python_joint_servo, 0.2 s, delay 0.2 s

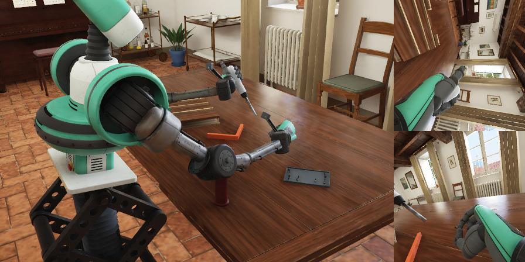R joints 49 8 -31 49 99 -29 -23, 698 8 71, 15 85 -51, 95 2 30, 0, tips 18 41 105, 19 53 107, 7 45 63, -10 43 56, -22 42 51. L joints 55 21 -51 81 137 84 28, 701 231 289, 90 17 39, -5 -88 48, 0, tips 68 -94 79, 21 -36 78, 5 -29 67, -11 -27 63, -27 -33 69. Torso joints 232. Base. Camera -230 -1033 706, 44 79 -41, 86 -50 -4
right.servo_j([0.857, 0.145, -0.537, 0.858, 1.735, -0.506, -0.398])
right.gripper.move(0.000)
right.move_thumb(0.018, 0.041, 0.105)
right.move_index(0.019, 0.053, 0.107)
right.move_middle(0.007, 0.045, 0.063)
right.move_ring(-0.010, 0.043, 0.056)
right.move_little(-0.022, 0.042, 0.051)
left.servo_j([0.966, 0.363, -0.889, 1.416, 2.387, 1.459, 0.492])
left.gripper.move(0.000)
left.move_thumb(0.068, -0.094, 0.079)
left.move_index(0.021, -0.036, 0.078)
left.move_middle(0.005, -0.029, 0.067)
left.move_ring(-0.011, -0.027, 0.063)
left.move_little(-0.027, -0.033, 0.069)
torso.move(0.232)
base.move(0.000, 0.000, 0.000)

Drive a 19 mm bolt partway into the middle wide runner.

right.servo_j([0.864, 0.116, -0.512, 0.822, 1.763, -0.518, -0.458])
right.move_thumb(0.019, 0.054, 0.097)
right.move_index(0.023, 0.040, 0.097)
right.move_little(-0.021, 0.042, 0.051)
left.servo_j([0.997, 0.165, -0.919, 1.252, 2.343, 1.525, 0.604])
left.move_thumb(0.064, -0.095, 0.080)
left.move_index(0.022, -0.037, 0.073)
left.move_middle(0.005, -0.031, 0.060)
left.move_ring(-0.011, -0.030, 0.059)
left.move_little(-0.027, -0.033, 0.065)
